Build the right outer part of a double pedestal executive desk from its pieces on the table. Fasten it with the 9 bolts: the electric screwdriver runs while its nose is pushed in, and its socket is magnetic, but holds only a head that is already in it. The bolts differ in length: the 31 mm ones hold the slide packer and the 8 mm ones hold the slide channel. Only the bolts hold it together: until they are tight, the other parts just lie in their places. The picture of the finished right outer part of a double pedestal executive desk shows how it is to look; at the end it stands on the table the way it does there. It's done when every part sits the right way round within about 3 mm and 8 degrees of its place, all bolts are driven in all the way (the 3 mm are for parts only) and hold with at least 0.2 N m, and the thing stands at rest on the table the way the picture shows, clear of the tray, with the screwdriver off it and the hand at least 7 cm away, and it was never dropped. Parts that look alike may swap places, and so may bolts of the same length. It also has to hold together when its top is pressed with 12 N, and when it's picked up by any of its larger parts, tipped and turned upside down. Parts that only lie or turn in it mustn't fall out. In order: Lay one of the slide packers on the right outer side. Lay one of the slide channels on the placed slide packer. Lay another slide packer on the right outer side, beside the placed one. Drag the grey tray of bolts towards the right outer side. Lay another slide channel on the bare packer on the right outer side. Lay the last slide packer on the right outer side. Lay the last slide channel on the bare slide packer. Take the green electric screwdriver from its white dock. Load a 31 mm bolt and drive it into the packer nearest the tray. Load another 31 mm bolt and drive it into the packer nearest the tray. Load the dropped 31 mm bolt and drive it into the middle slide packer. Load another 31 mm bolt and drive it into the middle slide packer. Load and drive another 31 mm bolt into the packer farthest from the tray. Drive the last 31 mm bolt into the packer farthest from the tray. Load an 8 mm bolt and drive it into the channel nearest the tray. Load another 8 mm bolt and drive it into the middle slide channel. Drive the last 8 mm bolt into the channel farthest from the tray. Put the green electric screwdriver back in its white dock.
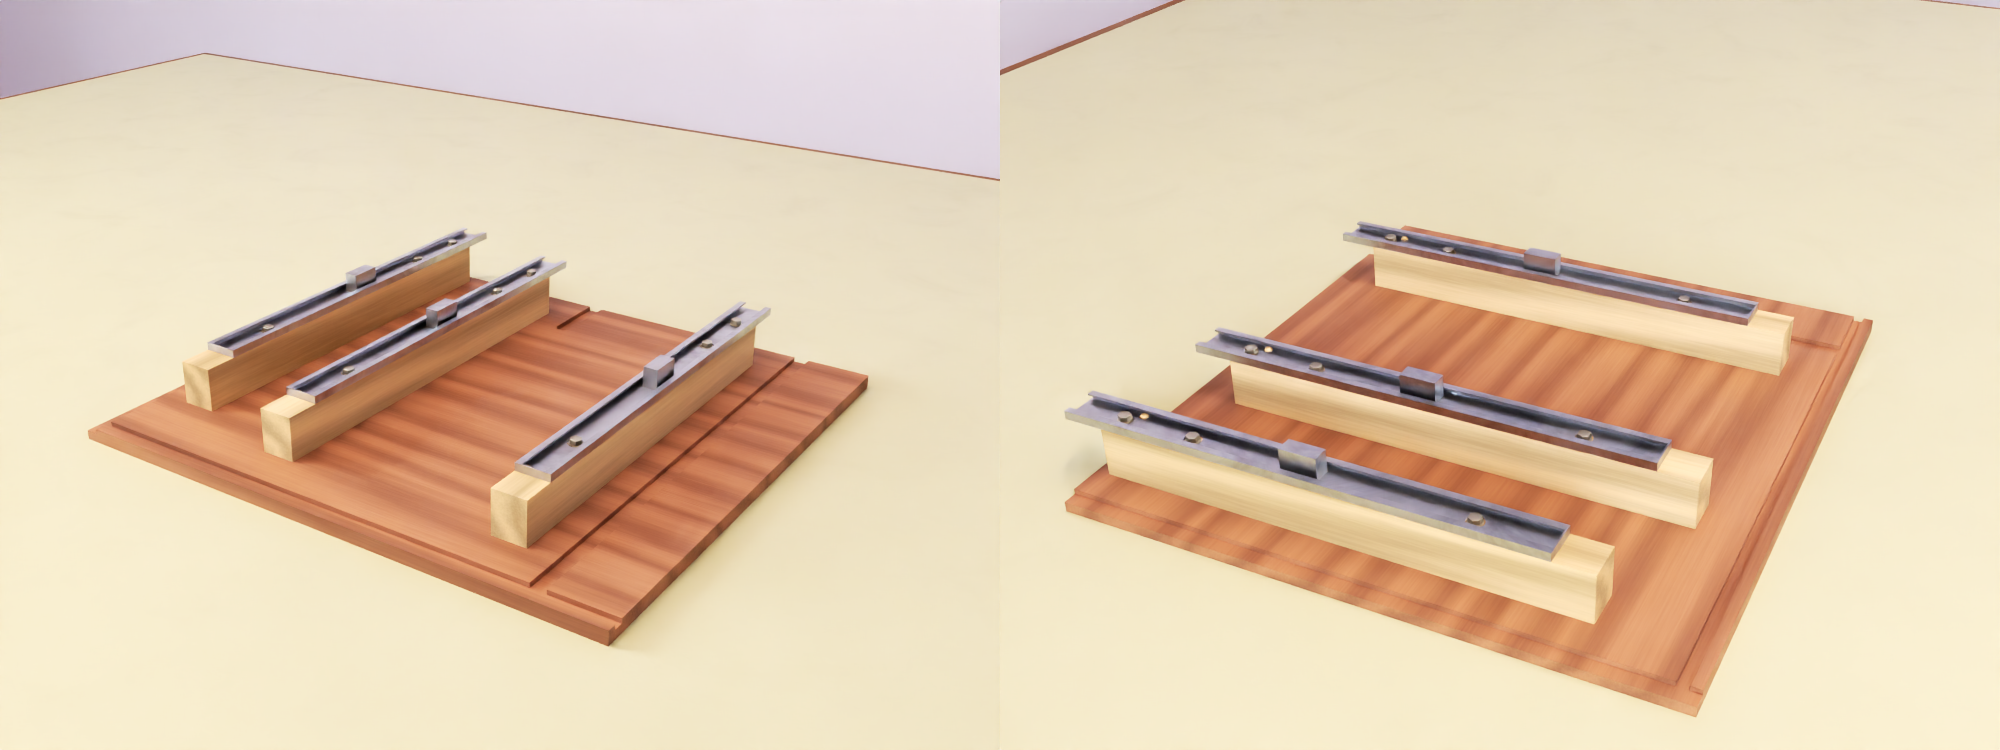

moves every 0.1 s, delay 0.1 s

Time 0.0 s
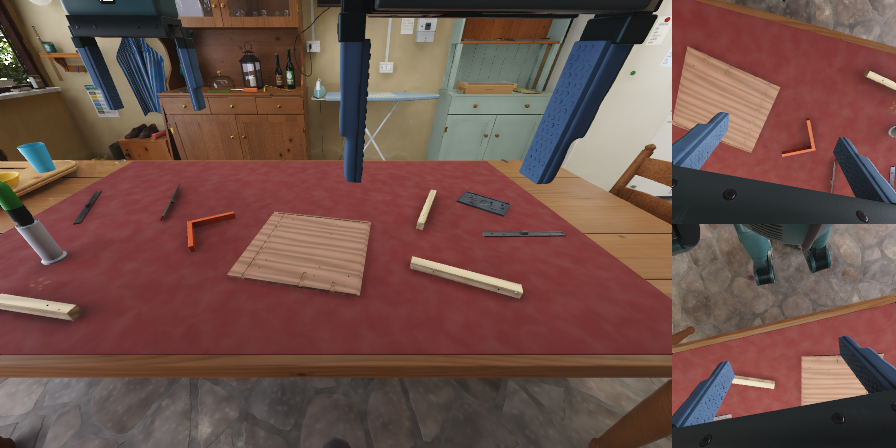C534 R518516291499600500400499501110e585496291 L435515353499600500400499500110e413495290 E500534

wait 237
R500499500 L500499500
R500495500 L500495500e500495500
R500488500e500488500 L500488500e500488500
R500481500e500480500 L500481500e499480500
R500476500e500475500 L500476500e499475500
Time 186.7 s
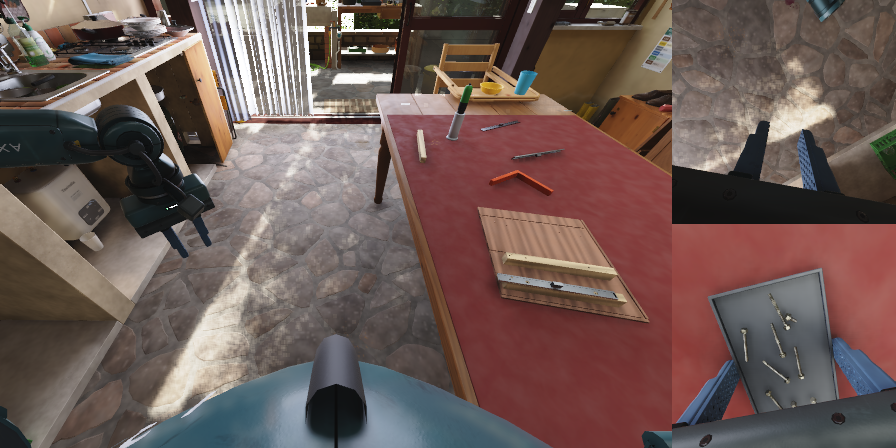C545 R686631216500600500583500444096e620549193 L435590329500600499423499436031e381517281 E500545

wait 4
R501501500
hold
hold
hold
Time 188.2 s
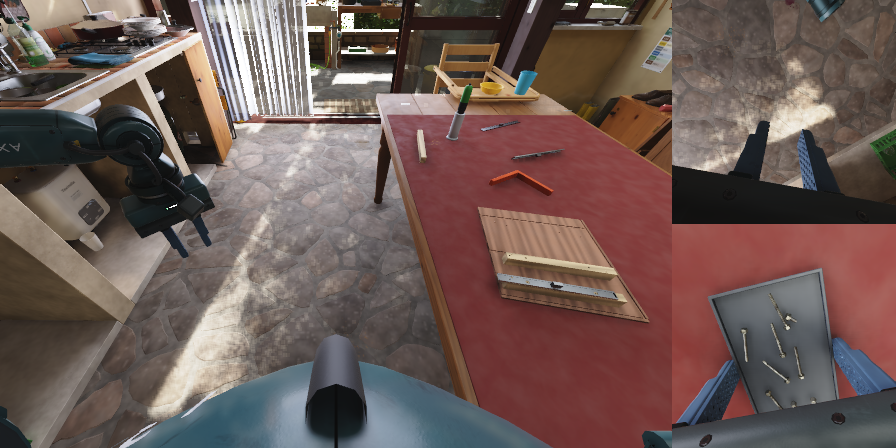C545 R686631216500600500583500444096e620549193 L435590329500600499423499436031e381517281 E500545

hold
hold
hold
hold
hold
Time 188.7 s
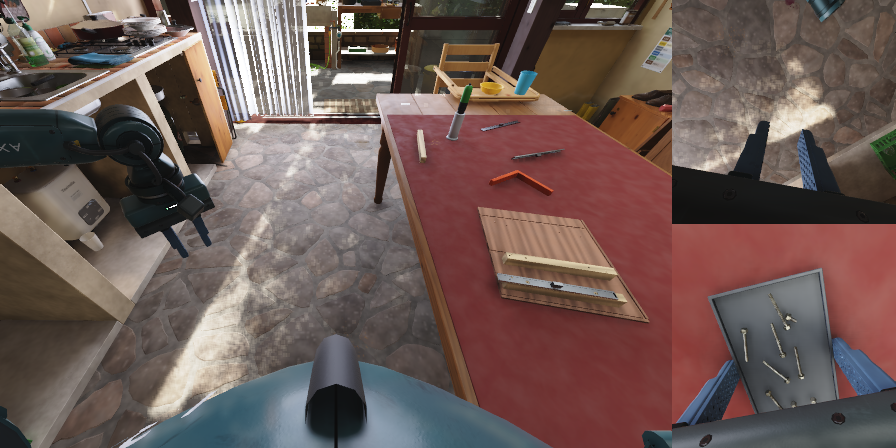C545 R687631216500600500583500444096e620549193 L435590329500600499423499436031e381517281 E500545

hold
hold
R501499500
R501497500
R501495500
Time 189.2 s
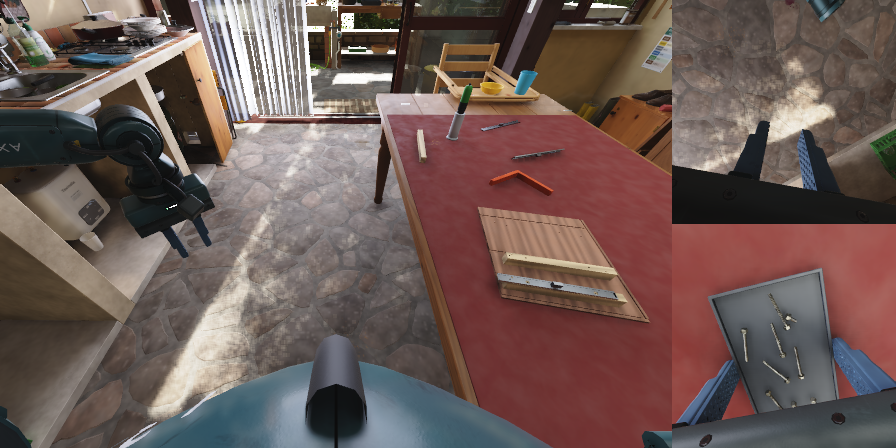C545 R686631216500600500583500444096e620549193 L435590329499600499423499436031e381517281 E500545

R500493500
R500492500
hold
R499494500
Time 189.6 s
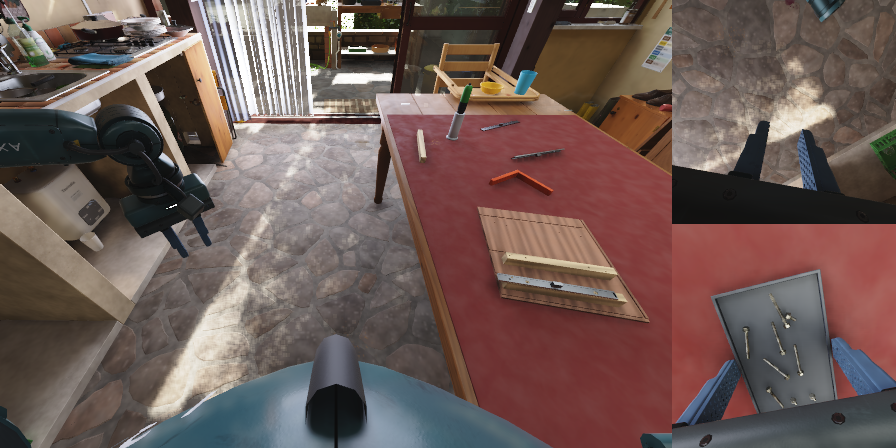C545 R687628216502600500583499444097e620548193 L435590329500600499423499436031e381517281 E500545

R499500500
hold
R500501500500500500460
R500500500500500500460
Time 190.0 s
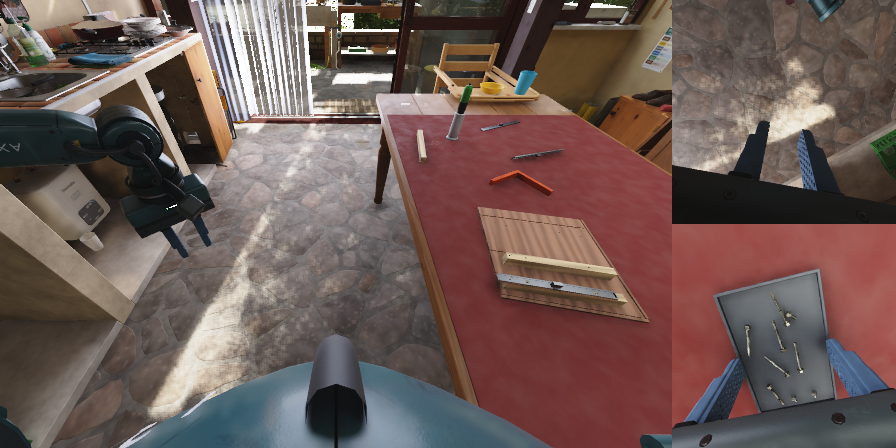C545 R687628216501600499583499444081e620547192 L435590329500600499423499436031e381517281 E500545

R500500500500500500460
R500501500500500500460
R500500500500500500460
R500500500500500500460
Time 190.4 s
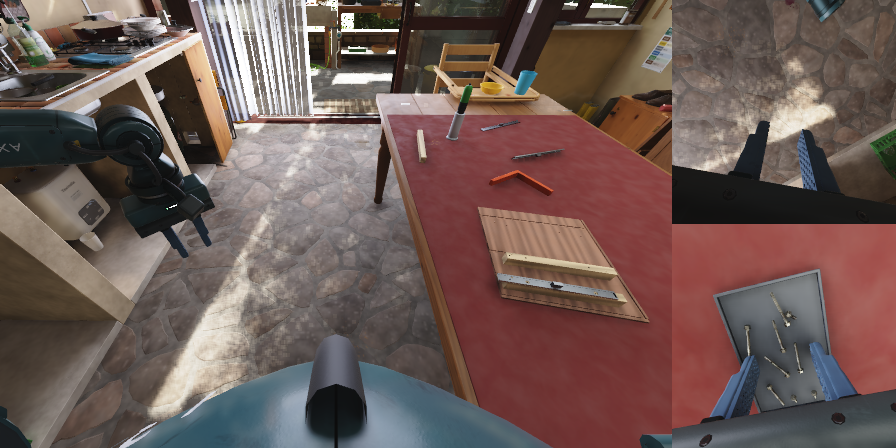C545 R687628216501600499583499444045e620547192 L435590329500600499423499436031e381517281 E500545

R500500500500500500460
R500500500500500500464
hold
hold
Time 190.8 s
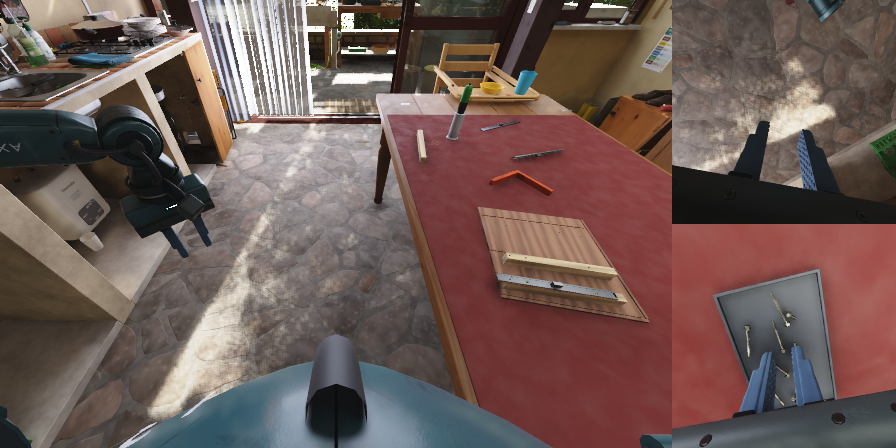C545 R687628216501600499583499444009e620547192 L435590329500600499423499436031e381517281 E500545

hold
hold
hold
hold
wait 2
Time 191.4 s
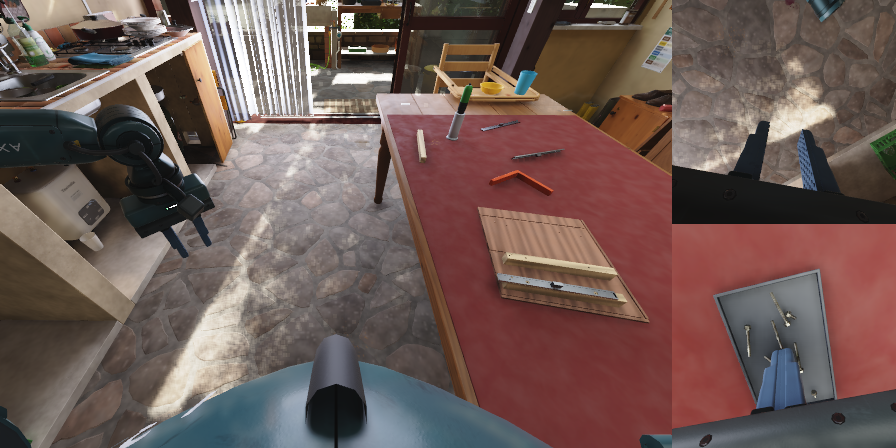C545 R687628216501600499583499444000e620547192 L435590329500600499423499436031e381517281 E500545

hold
hold
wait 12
R500498500
R500500500
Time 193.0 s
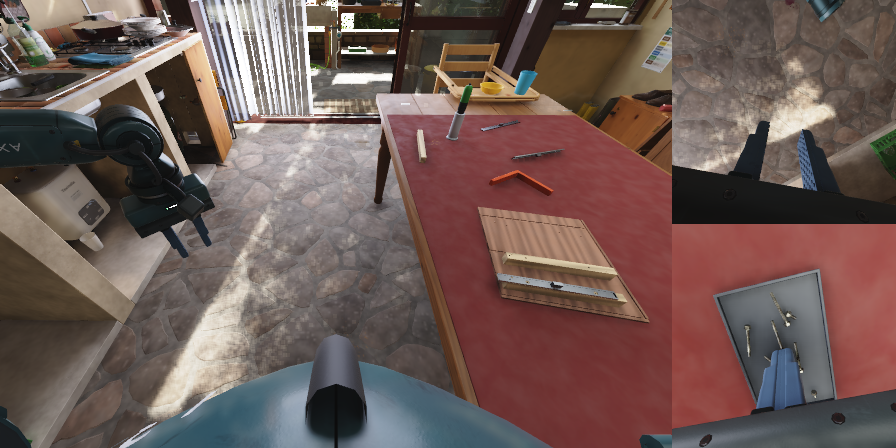C545 R687628216501600499583499444000e620547192 L435590329500600499423499436031e381517281 E500545

hold
hold
hold
hold
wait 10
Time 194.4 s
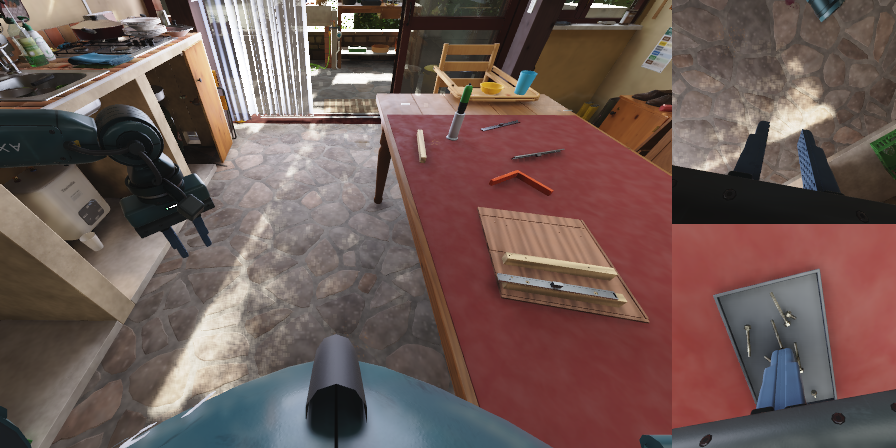C545 R687628216501600499583499444000e620547192 L435590329500600499423499436031e381517281 E500545

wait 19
R500499500
R500497500500500500540
R500498500500500500540
R500499500500500500540
R500500500500500500540
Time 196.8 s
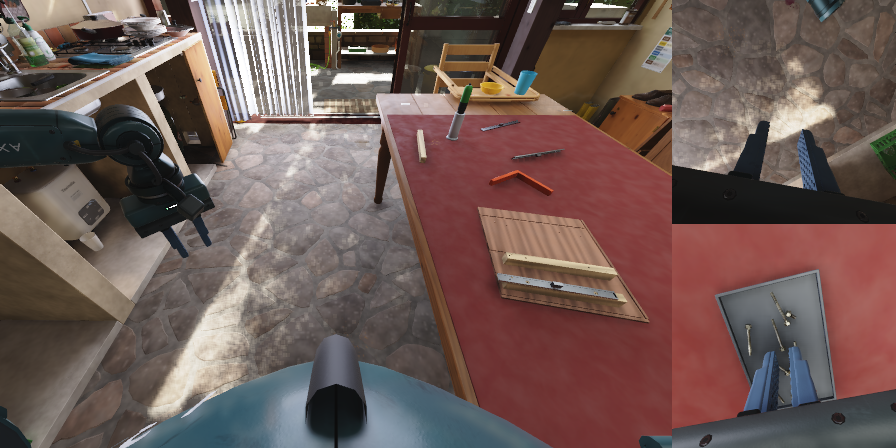C545 R687627216501600499583499444022e620547192 L435590329500600499423499436031e381517281 E500545

R500500500500500500540
R500500500500500500540
R500500500500500500540
R500500500500500500540
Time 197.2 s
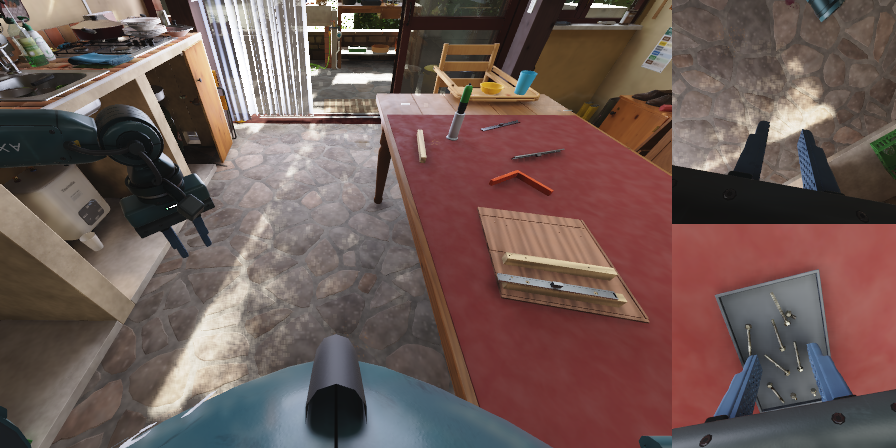C545 R687627216501600500583499444058e620547192 L435590329500600499423499436031e381517281 E500545

R500500500500500500540
R500500500500500500540
R500500500500500500534
hold
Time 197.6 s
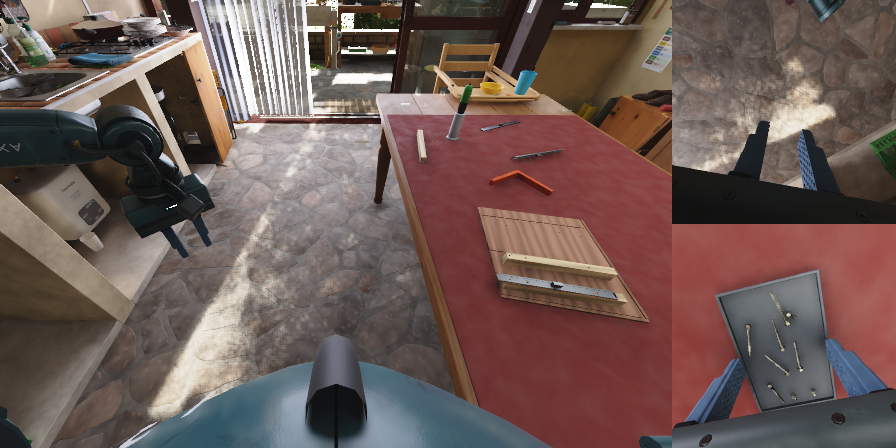C545 R687627216501600500583499444094e620547192 L435590329500600499423499436031e381517281 E500545

hold
hold
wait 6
R500502500
R500507500
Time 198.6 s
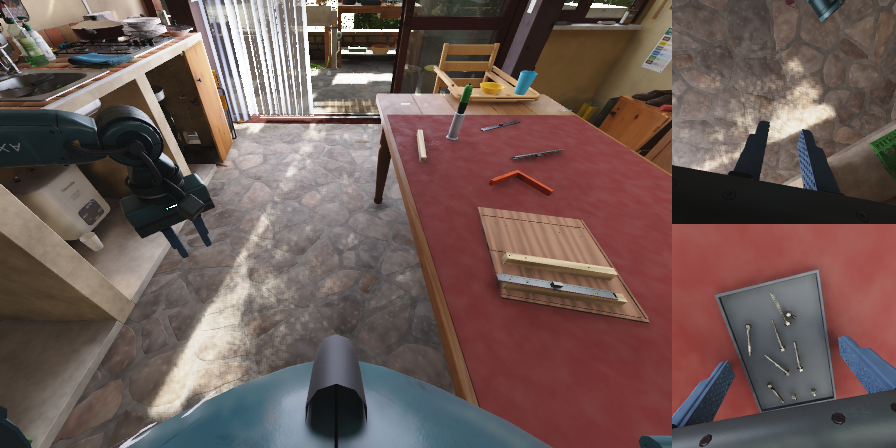C545 R687628216501600500583499444110e620547192 L435590329500600499423499436031e381517281 E500545

R500509500
R500507501
R500504500
R500503500
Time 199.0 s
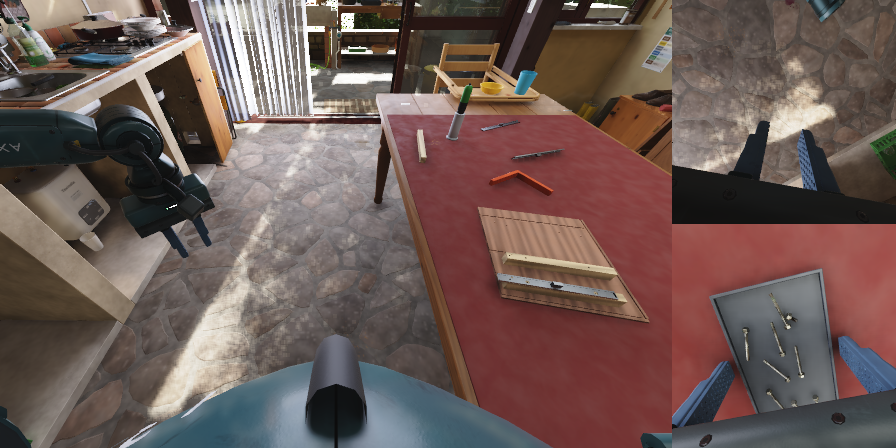C545 R687631216501600500583499444110e620548193 L435590329500600499423499436031e381517281 E500545

hold
R500502500
R500501500499500500460
R500501500499500500460
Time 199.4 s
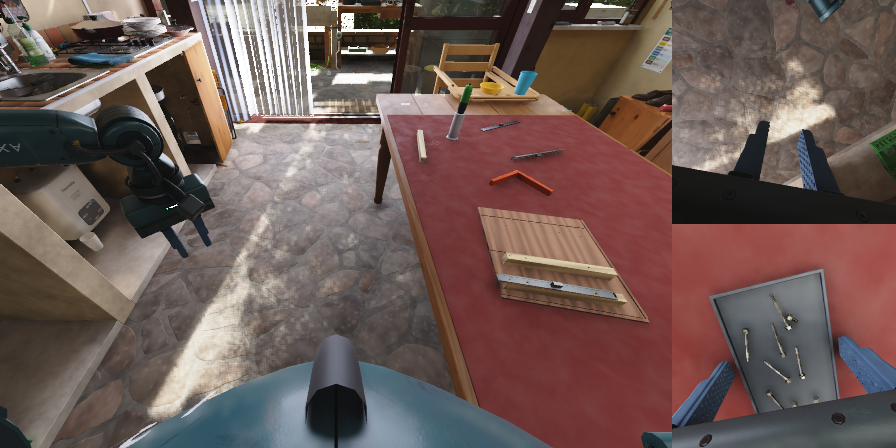C545 R687631216501600500583499444109e621548194 L435590329500600499423499436031e381517281 E500545

R501501500500500499460
R502501499500500499460
R500501500500500499490
R500501500499500499490
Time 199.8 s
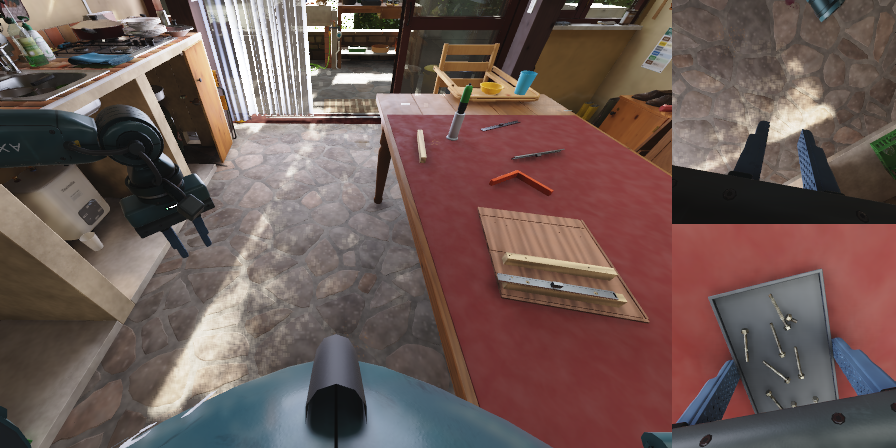C545 R687631216501600500583499444096e620548193 L435590329500600499423499436031e381517281 E500545

R500501500499500500490
hold
hold
hold
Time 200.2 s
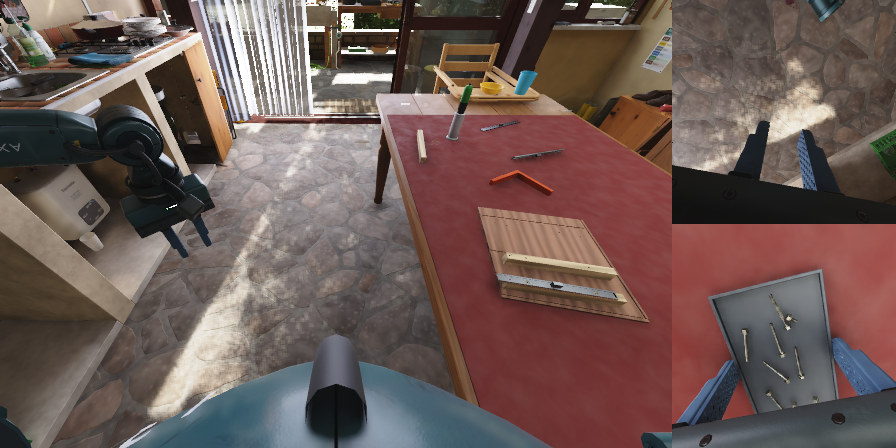C545 R687631216501600500583499444096e621548194 L435590329500600499423499436031e381517281 E500545

hold
hold
hold
hold
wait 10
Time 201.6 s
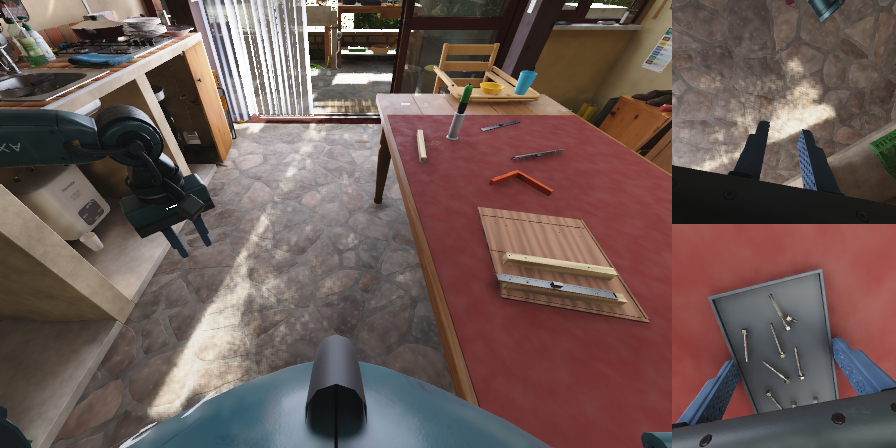C545 R686631216500600500583500444096e621548194 L435590329500600499423499436031e381517281 E500545

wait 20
R500501500
R499501501500499499500
R497502503500498499500
R494501505499496499500
R491501507499495499500
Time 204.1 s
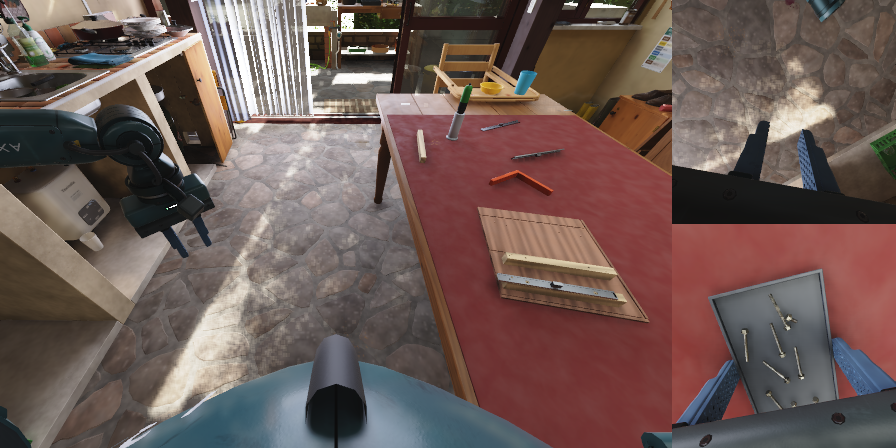C545 R686631216501600500584500445096e620548193 L435590329500600499423499436031e381517281 E500545

R488502509500494500500
R485502511500493500500
R483502513500492500500
R483502514500491499500
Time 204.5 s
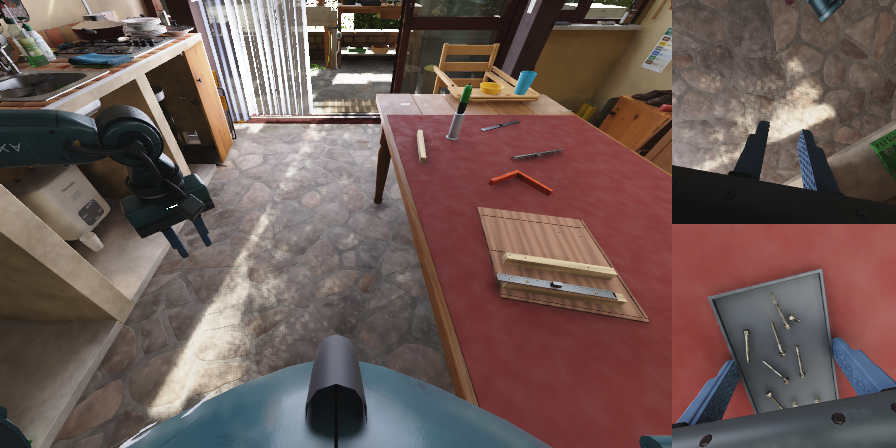C545 R682631220501600500588499453096e619546191 L435590329500600499423499436031e381517281 E500545

R483501515500490499500
R480502515500490500500
R480502515500490500500
R480502515500490500500
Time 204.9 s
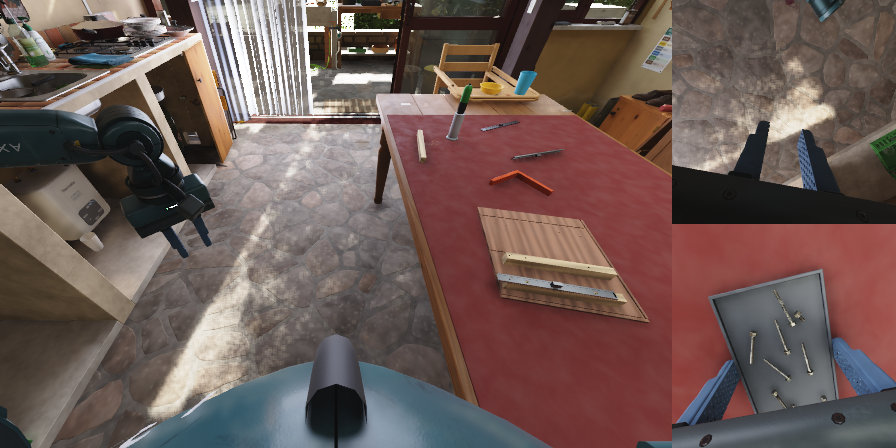C545 R674631225500600500594500467096e617544188 L435590329499600499423499436031e381517281 E500545

R481501516500490499500
R482501516500490498500
R480501516500490500500
R483500515500491499500
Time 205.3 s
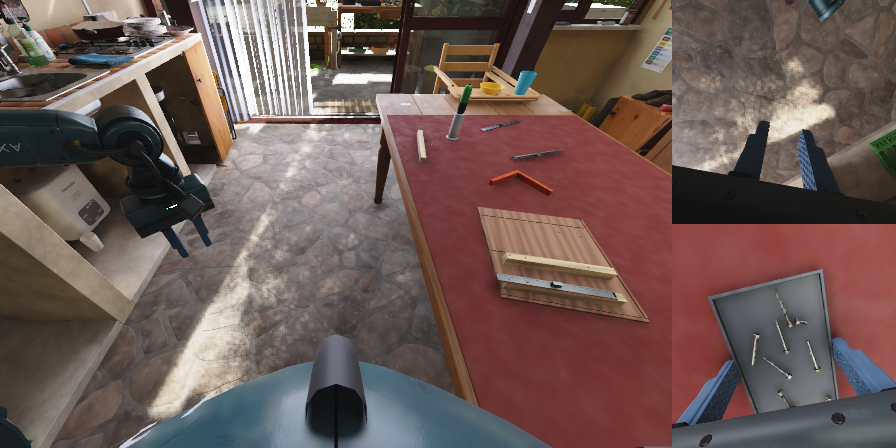C545 R668631231501600500598499482096e616542187 L435590329499600499423499436031e381517281 E500545

R480501516500490500500
R480501516500490500500
R483500514501490499500
R481499515501490499500
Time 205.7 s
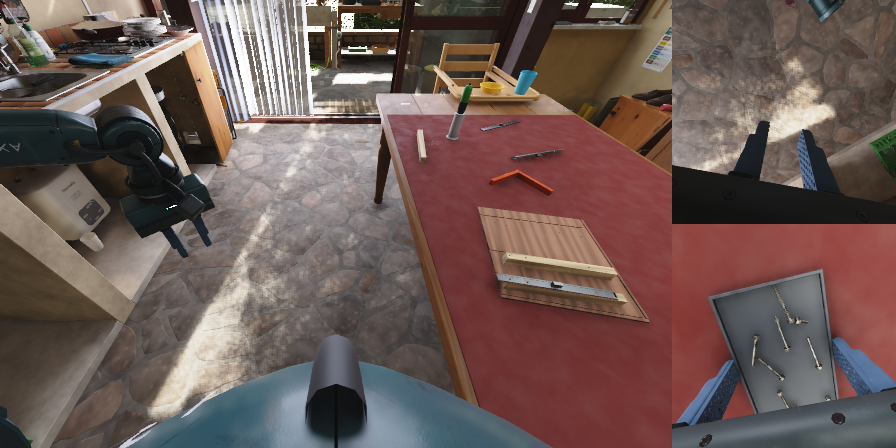C545 R660631237500600500600500497096e616540187 L435590329500600499423499436031e381517281 E500545

R483499514500490499500
R483499514500491499500
R482499514501491500500
R483499514501491499500
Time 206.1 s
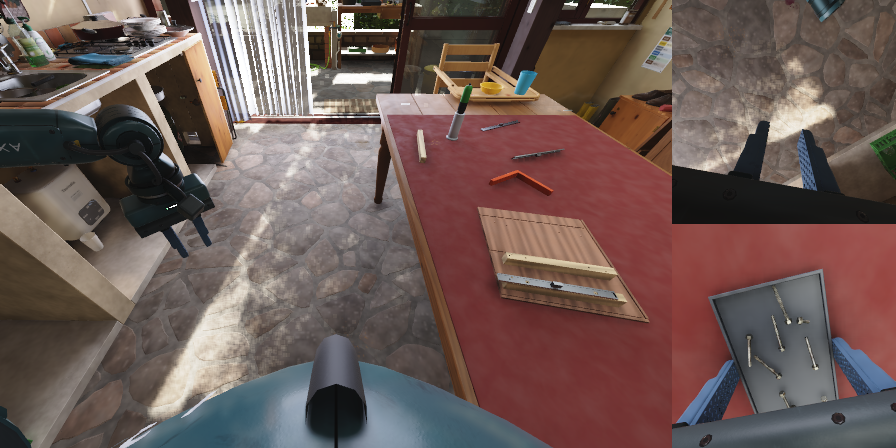C545 R653631242502600500599498512096e617538188 L435590329499600499423499436031e381517281 E500545

R481500514500490500500
R483500514501490500500
R483500514501491499500
R482499514501491499500
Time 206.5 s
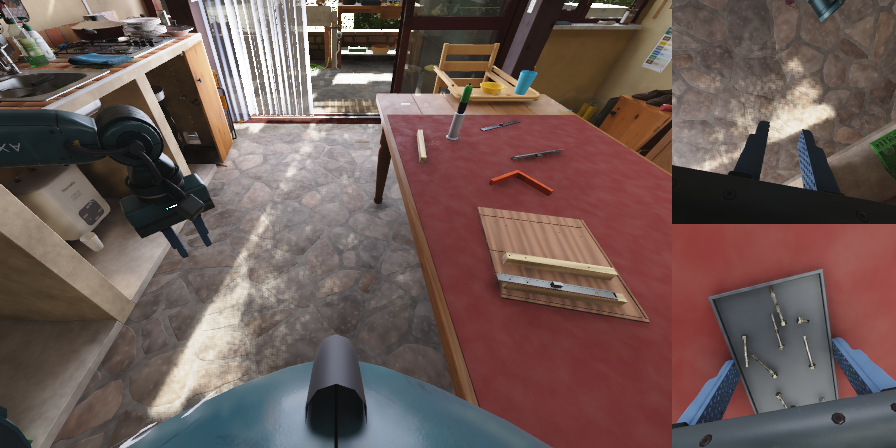C545 R646631248501600501596499528096e619537190 L435590329500600499423499436031e381517281 E500545

R481500514501491499500
R482500514500491500500
R481500514500491500500
R483500514501491499500
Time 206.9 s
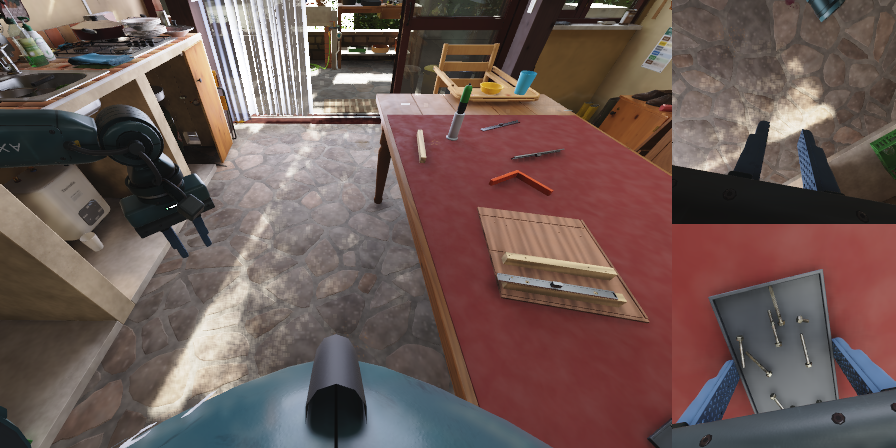C545 R639631254501600500591499542096e621536193 L435590329499600499423499436031e381517281 E500545

R481500515501491500500
R484500515501492498500
R483499514502491499500
R484499513502492499500
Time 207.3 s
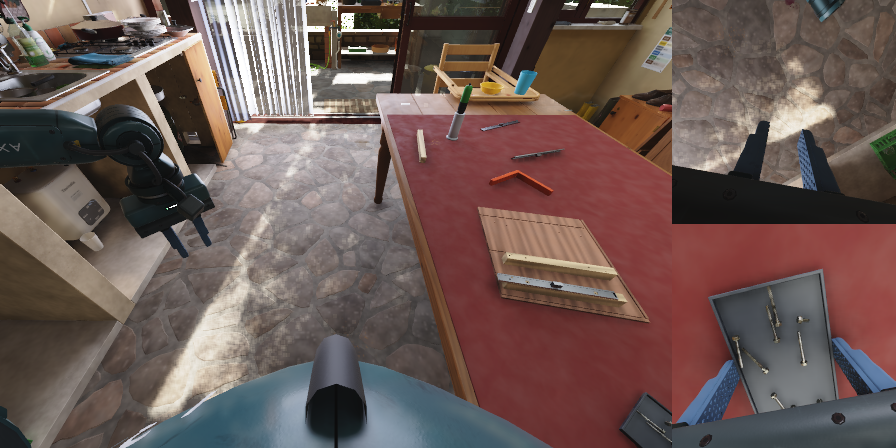C545 R631631259501600501583499556096e623535197 L435590329500600499423499436031e381517281 E500545

R485499512501493499500
R488499511501494499500
R488499511502494500500
R491499508502496499500
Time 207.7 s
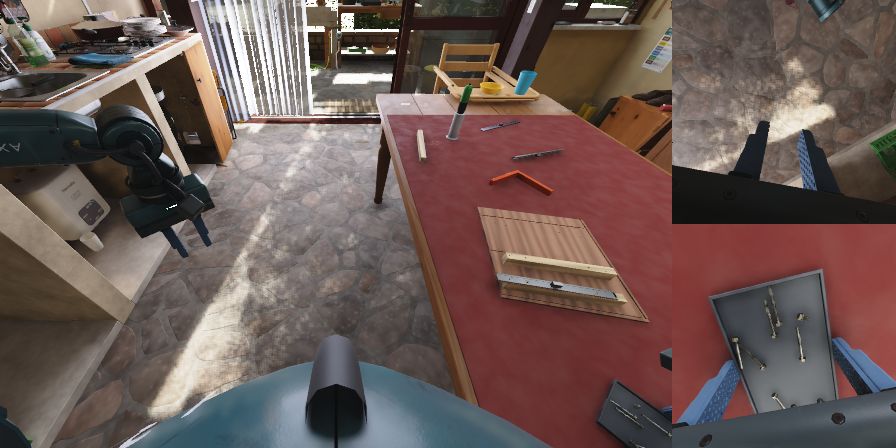C545 R625631264501600501576499565096e626535201 L435590329499600499423499436031e381517281 E500545

R493499506501497499500
R495499505501498499500
R497499504
hold
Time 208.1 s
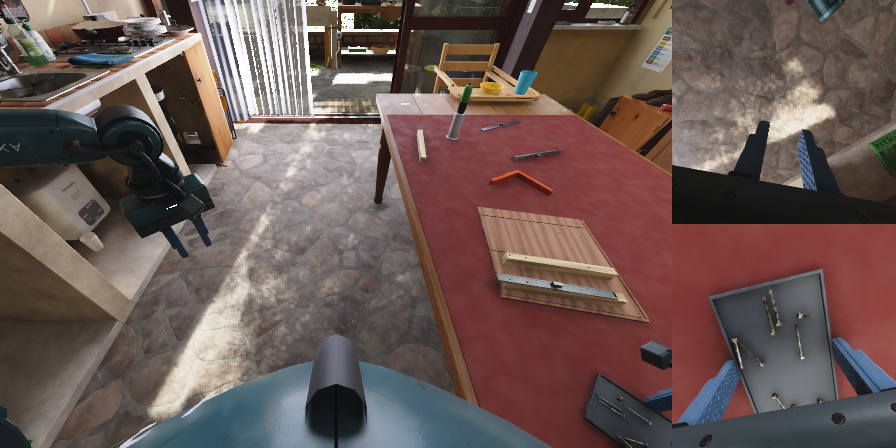C545 R623631266501600501572498570096e627535203 L435590329500600499423499436031e381517281 E500545

R499499502
hold
hold
Re512416577
hold
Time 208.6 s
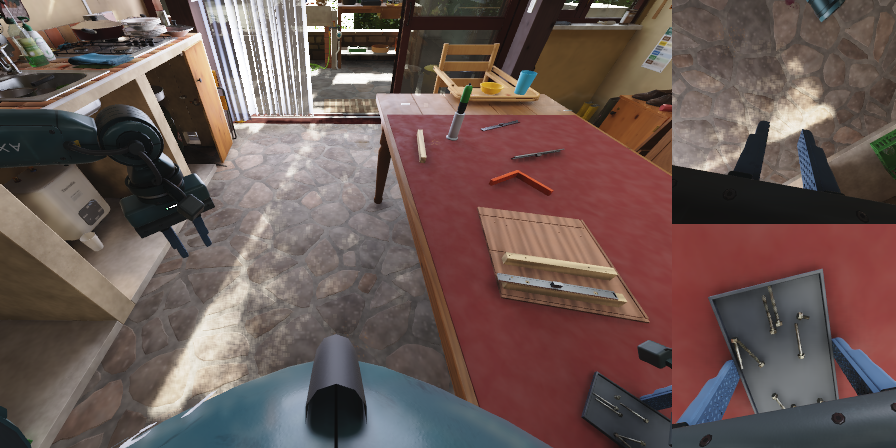C545 R622630267501600502572498569096e627531204 L435590329499600499423499436031e381517281 E500545

R494501502500499501500
R488501505
hold
R492500501
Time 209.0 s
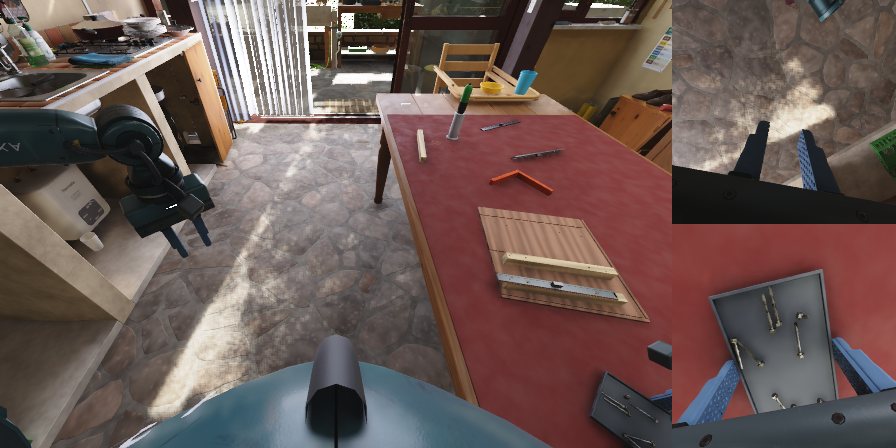C545 R623630267502600503572496569096e630515221 L435590329499600499423499436031e381517280 E500545

hold
hold
hold
hold
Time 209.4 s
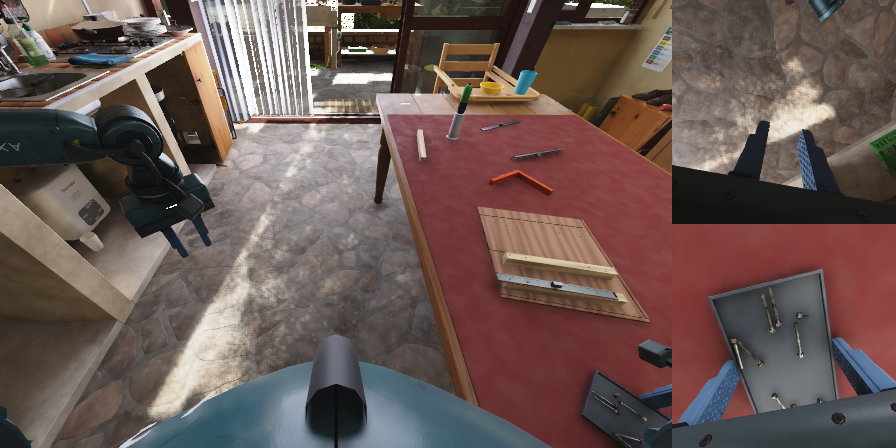C545 R622630267501600502572497570096e630514222 L435590329499600499423499436031e381517280 E500545

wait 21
R499496500
R499498500500500500514
hold
hold
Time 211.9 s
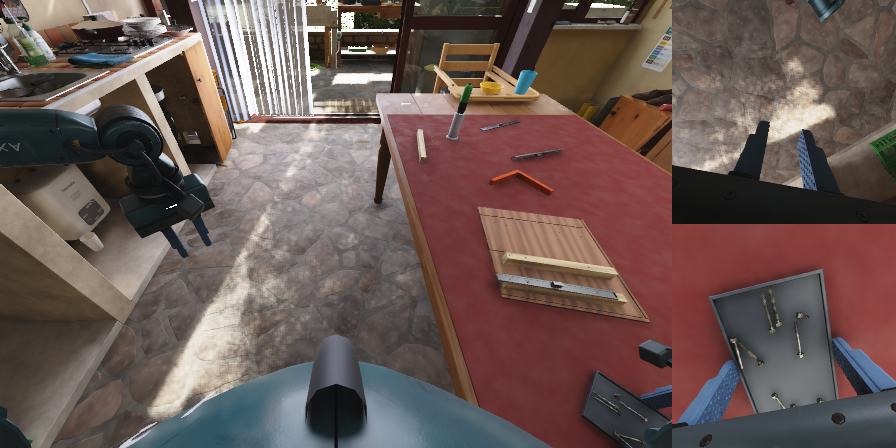C545 R622630267501600502572497570105e630514222 L435590329500600499423499436031e381517281 E500545

hold
hold
hold
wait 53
R500497500 L498501499500498500500
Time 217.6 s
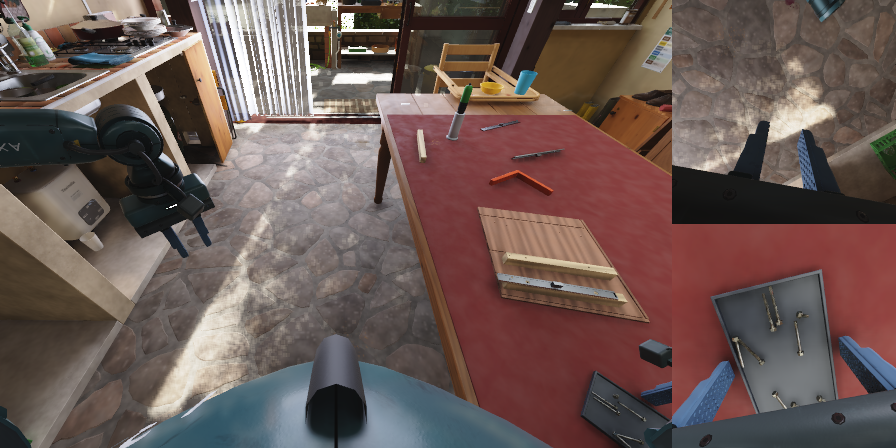C545 R622630267501600502572497570110e630514222 L435590329500600499423499436031e381517281 E500545

R500494500 L494502498500495500500
R500488500 L488504497500490500500
R500482500 L483507495500485500500
R500476500 L476511493500480500500e485516482
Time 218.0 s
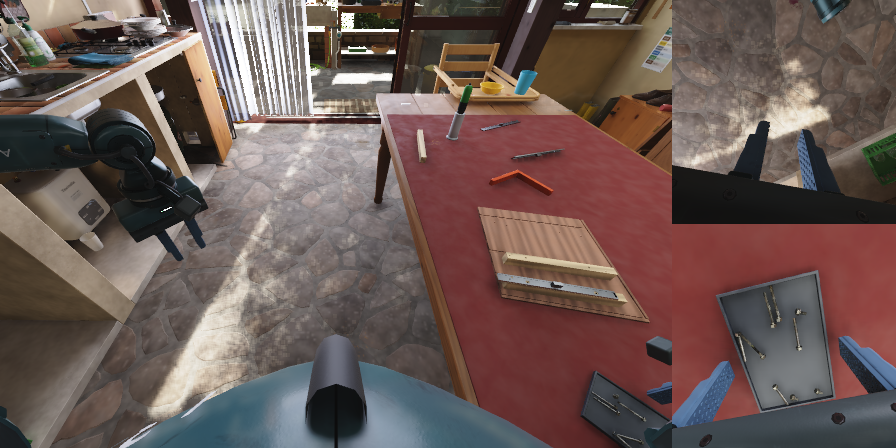C545 R622625267502600502572497569110e628511219 L430592328500600499434499425031e378519277 E500545

R500472500 L472513492500476500500
R500474500 L469513491500474501500
R500479500 L470512490501475501500
R500485500 L473511491500477500500e488517477
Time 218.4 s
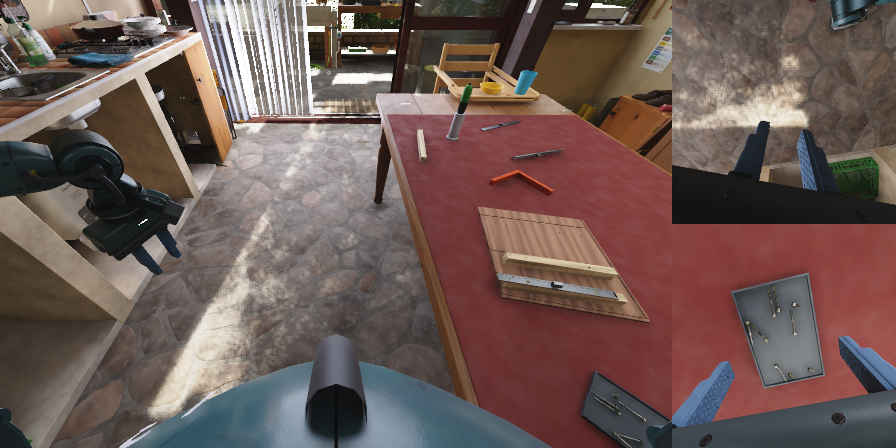C545 R622613267502600502572497569110e623504214 L417598324499600500466500406031e372526267 E500545

R500491500 L477510493500481500500
R500496501 L483507496500486501500
L490504497500491500500
L495502498500496500500
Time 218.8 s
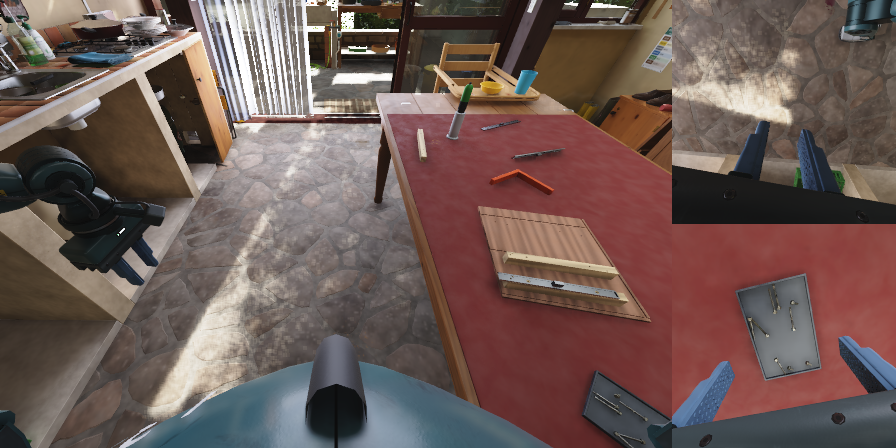C545 R622610267502600502572497570110e622502213 L410600321500600500488500401031e369530261 E500545

hold
hold
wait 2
B501501498
B503503494
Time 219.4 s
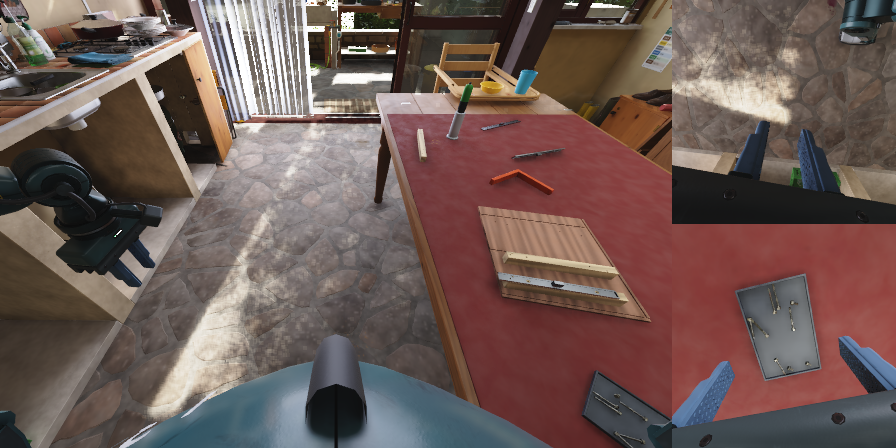C545 R622610267502600502572497569110e622502213 L409600321499600500489500401031e369530260 E500545

B505506489
B507508484
B510511478
B513514473
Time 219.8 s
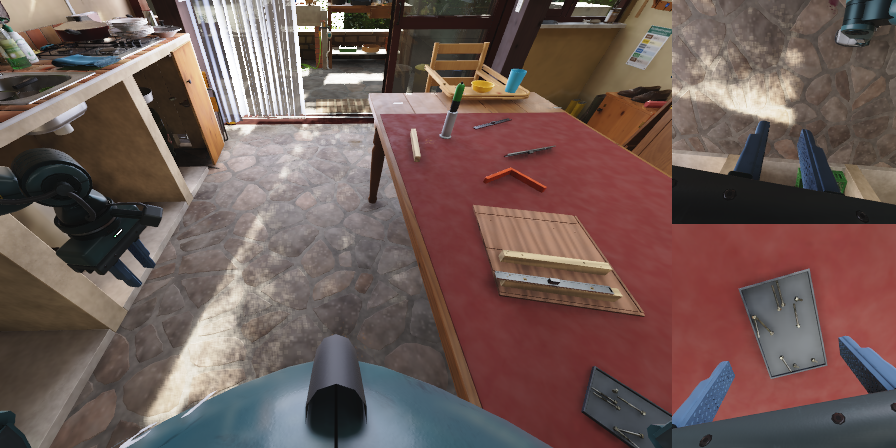C545 R622610267502600502572497569110e622502213 L409600321499600500489500401031e369530261 E500545

B515516468
B517518463
B519520458
B521522454
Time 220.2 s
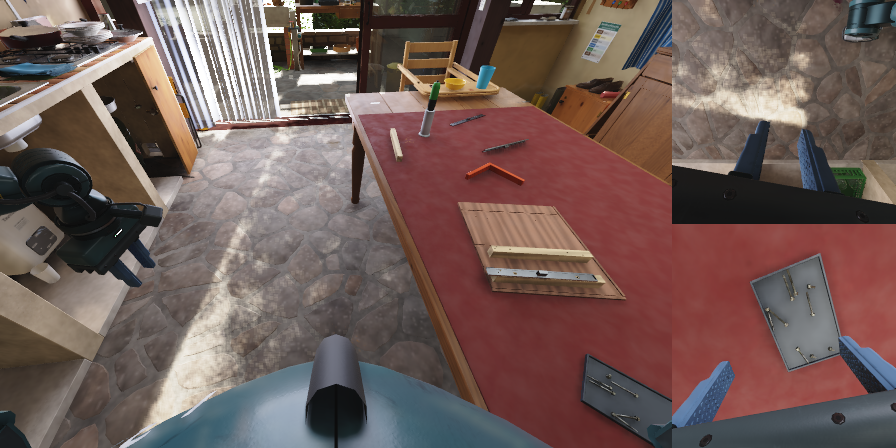C545 R622610267502600502572497569110e622502213 L409600321499600500489500401031e369530261 E500545

B523524450
B526526446
B528528442
B529530439
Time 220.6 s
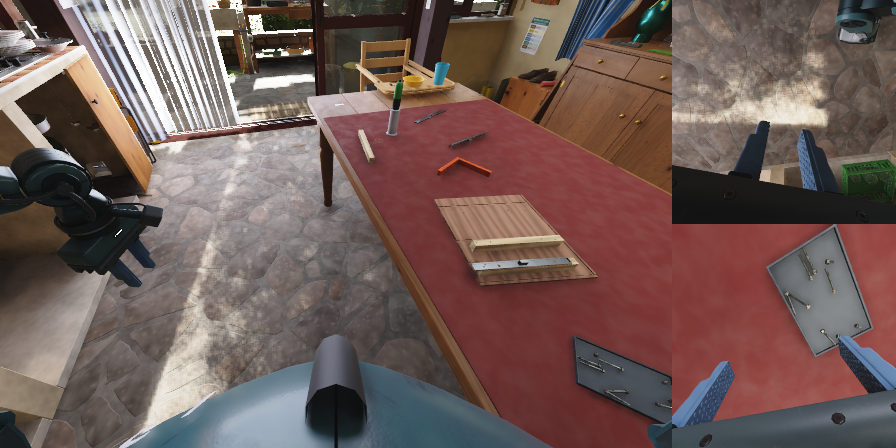C545 R622610267502600502572497569110e622502213 L409600321499600500489500401031e369530261 E500545

B530531436
B531532433
R500500500 B533533431
B535534428
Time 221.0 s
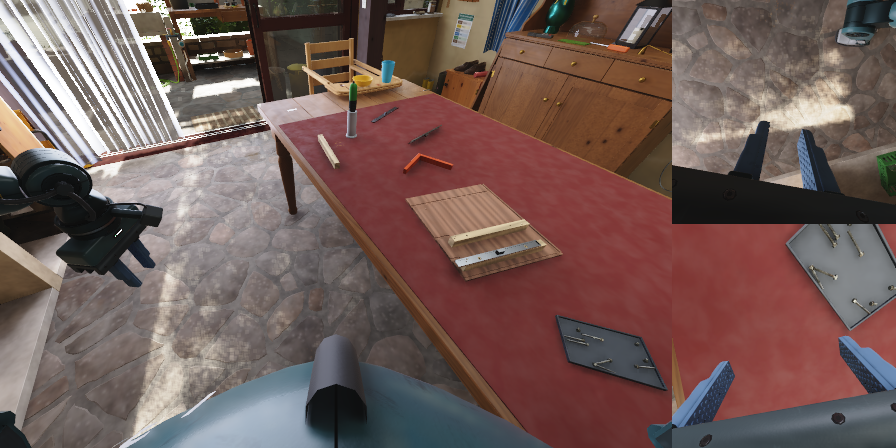C545 R622610267502600502572497569110e622502213 L409600321499600500489500401031e369530261 E500545

B535535426
B536535425
B536536425
B537537424
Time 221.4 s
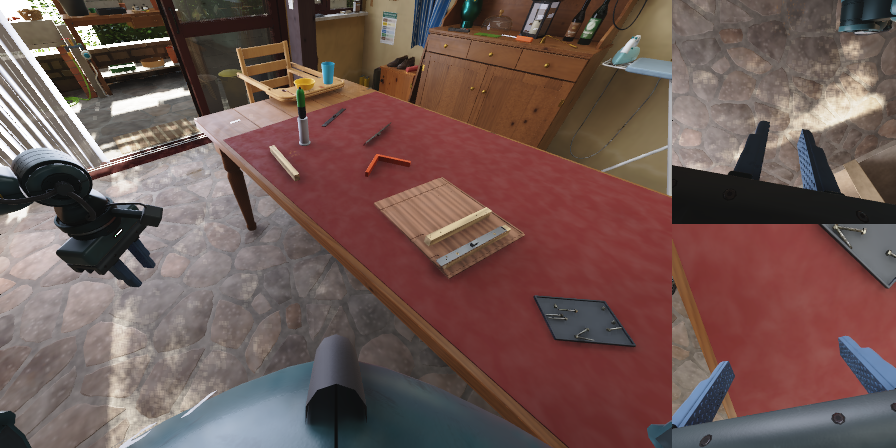C545 R622610267502600502572497569110e622502213 L409600321499600500489499401031e369530261 E500545

B537537423
B537536423
B537536423
B536536424
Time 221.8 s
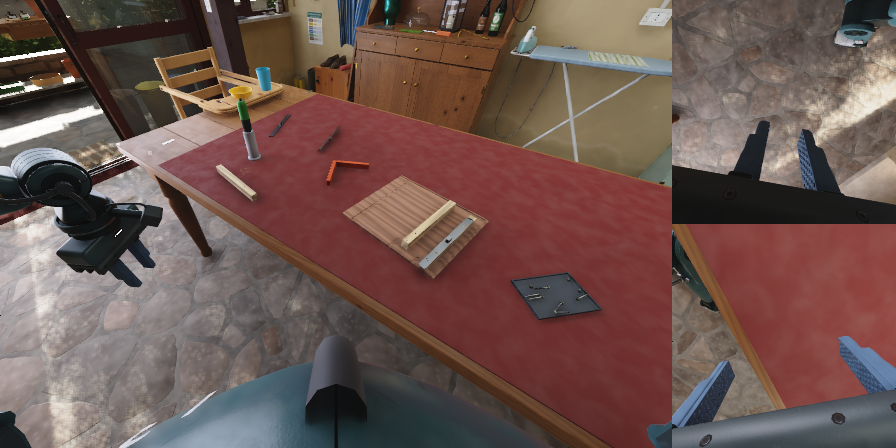C545 R622610267502600502572497569110e622502213 L409600321499600500489499401031e369530261 E500545

B535535425
B535534427
B534534429
B533533431
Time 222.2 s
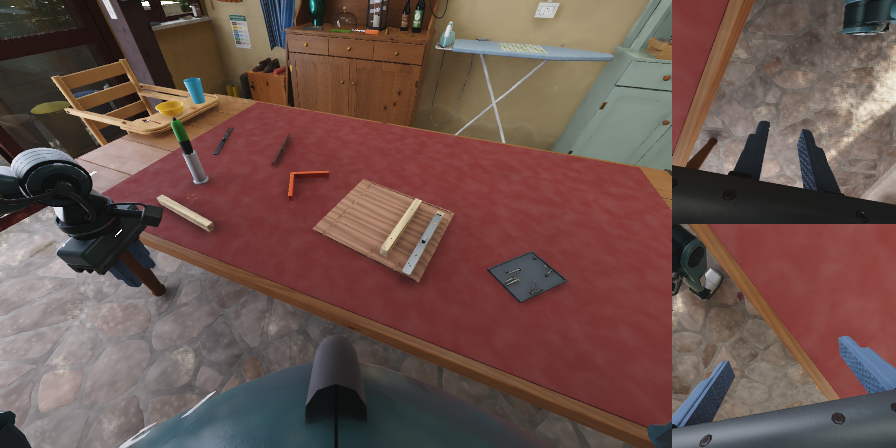C545 R622610267502600502572497569110e622502212 L409600321499600499489499401031e369530260 E500545

B532532434
B530531437
B528529440
B526527443
